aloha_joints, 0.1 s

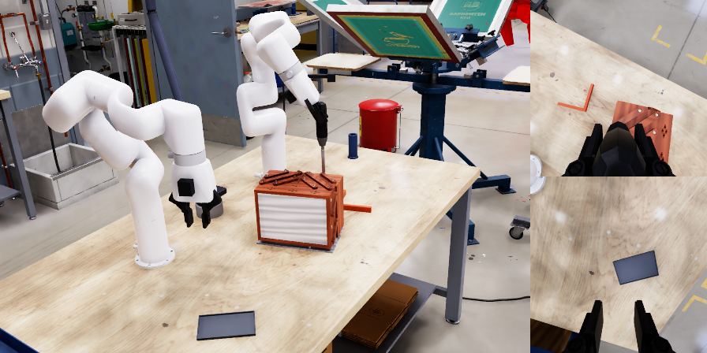R joints 34 -33 -43 128 -22 79 -112, 400 -451 290, 0 0 -100, 92 40 0, 34. L joints 33 -18 12 114 -26 76 -101, 422 100 400, 45 25 -86, 49 -87 0, 34. Camera 1299 -1315 907, -57 73 -39, 80 59 -7
[0.574, -0.318, 0.213, 1.985, -0.462, 1.332, -1.769, 0.39, 0.600, -0.580, -0.744, 2.234, -0.390, 1.374, -1.953, 0.39]

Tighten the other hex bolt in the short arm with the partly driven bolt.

[0.576, -0.316, 0.216, 1.981, -0.455, 1.337, -1.768, 0.00, 0.600, -0.580, -0.744, 2.234, -0.390, 1.374, -1.953, 0.39]
